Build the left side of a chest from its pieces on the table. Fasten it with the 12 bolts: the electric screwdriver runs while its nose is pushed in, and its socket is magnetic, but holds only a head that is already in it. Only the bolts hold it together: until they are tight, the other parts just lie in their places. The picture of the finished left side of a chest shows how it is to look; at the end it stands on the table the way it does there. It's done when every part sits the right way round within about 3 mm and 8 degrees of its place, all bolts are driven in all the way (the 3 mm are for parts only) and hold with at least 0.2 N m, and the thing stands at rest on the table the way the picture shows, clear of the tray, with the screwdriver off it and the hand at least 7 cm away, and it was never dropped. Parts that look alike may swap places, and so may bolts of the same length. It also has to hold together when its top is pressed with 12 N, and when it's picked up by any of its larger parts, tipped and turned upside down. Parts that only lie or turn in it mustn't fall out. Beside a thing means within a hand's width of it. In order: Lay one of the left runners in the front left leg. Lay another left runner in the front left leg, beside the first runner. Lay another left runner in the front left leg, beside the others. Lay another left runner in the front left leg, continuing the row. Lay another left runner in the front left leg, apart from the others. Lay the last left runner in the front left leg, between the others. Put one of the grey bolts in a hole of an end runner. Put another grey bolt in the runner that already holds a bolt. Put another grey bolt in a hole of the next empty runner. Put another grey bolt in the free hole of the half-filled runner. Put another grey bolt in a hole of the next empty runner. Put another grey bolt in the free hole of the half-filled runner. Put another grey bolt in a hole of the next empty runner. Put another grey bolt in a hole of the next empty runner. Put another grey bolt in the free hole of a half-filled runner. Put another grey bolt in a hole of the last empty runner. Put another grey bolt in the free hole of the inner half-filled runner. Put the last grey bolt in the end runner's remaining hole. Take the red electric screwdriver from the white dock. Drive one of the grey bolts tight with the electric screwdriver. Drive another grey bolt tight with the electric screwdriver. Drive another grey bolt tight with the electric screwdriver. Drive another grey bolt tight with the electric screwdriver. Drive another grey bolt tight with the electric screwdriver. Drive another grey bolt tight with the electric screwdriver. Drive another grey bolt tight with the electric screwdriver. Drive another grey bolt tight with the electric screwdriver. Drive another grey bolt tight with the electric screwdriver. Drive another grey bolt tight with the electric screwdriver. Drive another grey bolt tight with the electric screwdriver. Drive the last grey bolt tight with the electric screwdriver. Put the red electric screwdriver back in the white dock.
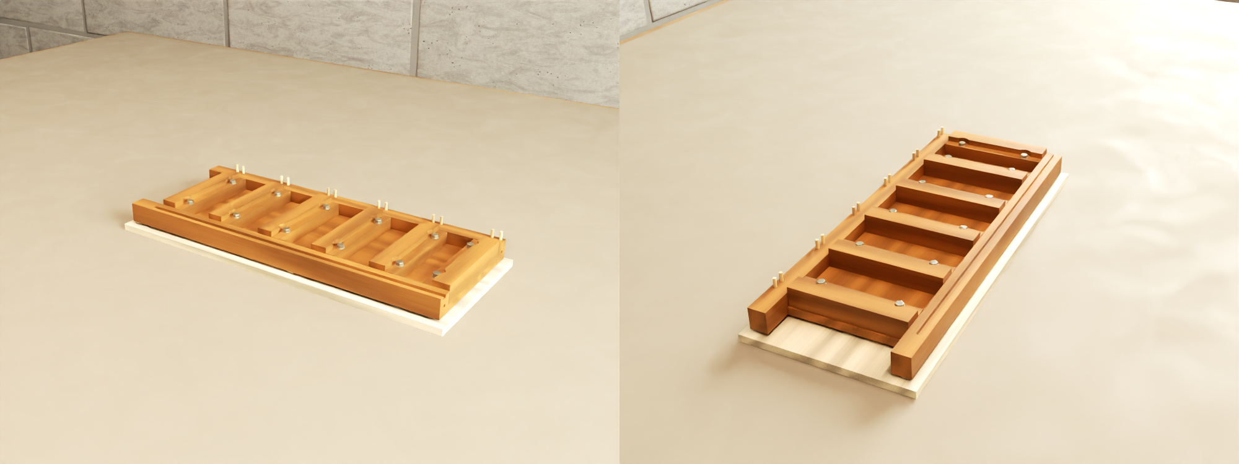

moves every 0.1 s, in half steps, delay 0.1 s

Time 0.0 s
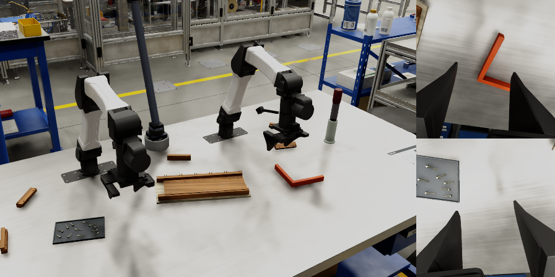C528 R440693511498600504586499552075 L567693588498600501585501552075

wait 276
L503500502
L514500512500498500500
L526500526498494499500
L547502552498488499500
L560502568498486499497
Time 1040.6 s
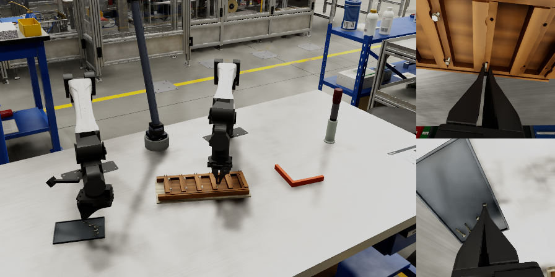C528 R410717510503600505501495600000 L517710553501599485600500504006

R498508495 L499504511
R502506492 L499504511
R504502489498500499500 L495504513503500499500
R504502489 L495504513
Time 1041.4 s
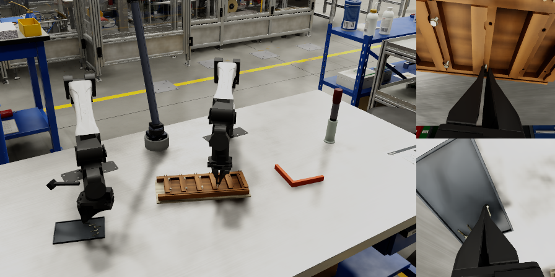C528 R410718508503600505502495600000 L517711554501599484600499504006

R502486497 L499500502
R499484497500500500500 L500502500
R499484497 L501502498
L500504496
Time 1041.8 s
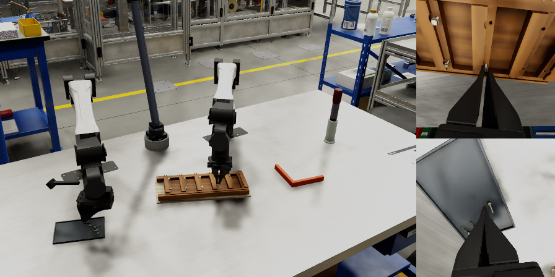C528 R411715507503600505501495600000 L517711553501599486600499504006

R499490497 L501502494
L501502494
L502502492
L500502491
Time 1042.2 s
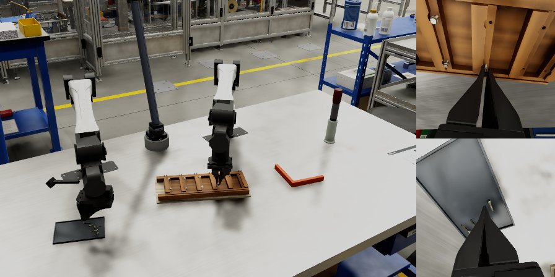C528 R411715507503600505502495600000 L518711553501599487600499504006

L499502493496500503500
L498502495495500502500
L497502498
L498498499
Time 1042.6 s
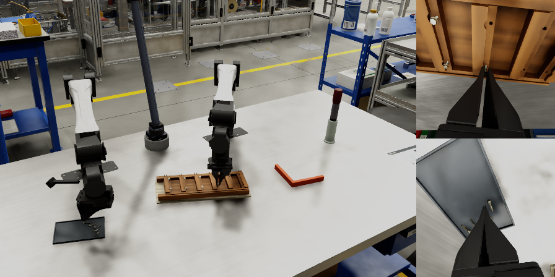C528 R411715507503600505502495600000 L517712553501599487600499504006

L499498502
hold
L499498502
hold
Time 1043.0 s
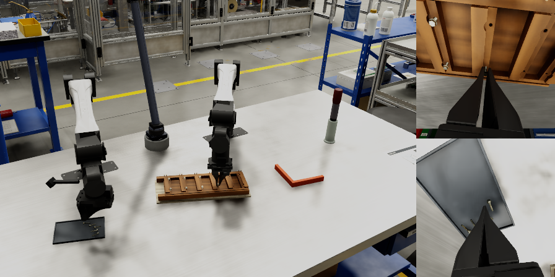C528 R411715507503600505502495600000 L517712553501599486600500504006

hold
hold
hold
hold
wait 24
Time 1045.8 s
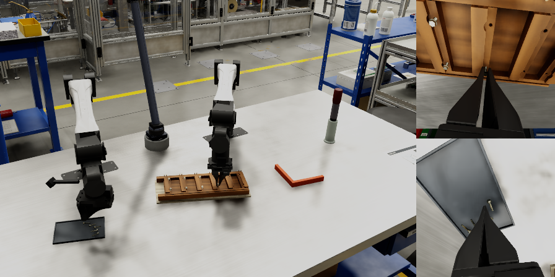C528 R411715507503600505502495600000 L517712553501599486600500504006

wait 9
R510488503498498499511 L497498501
R526476508 L497502501500500500500
R530474508497496501500 L497504501500502500507
L497506501
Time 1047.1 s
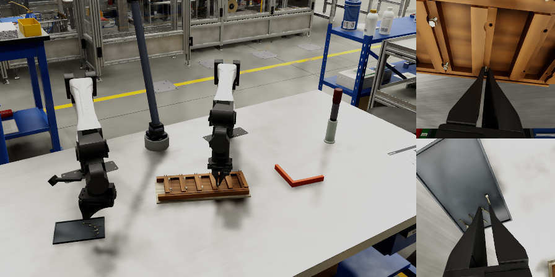C528 R414712508503600504500496600011 L517712553501599486600500504006

R507492504 L497506501502500501514
R502494501 L497506501502500501504
L495502502500502500495
L494492499
